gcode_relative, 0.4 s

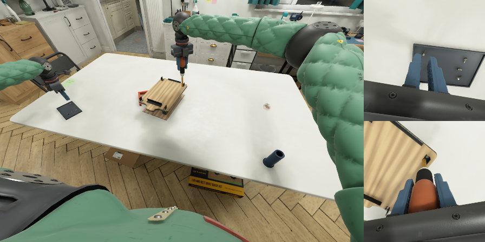R 852 201 216, -1 -2 -100, 63 -78 1, 34. L 595 893 54, 0 1 -100, -52 -85 0, 13. Camera 136 27 597, 63 15 -76, 24 -97 0

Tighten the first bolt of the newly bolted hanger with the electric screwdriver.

T1 G91 G1 X1.2 Y0.3 Z10.0 A0.0 B0.1 C-2.0 S0.0
T2 G91 G1 X0.8 Y0.3 Z-1.0
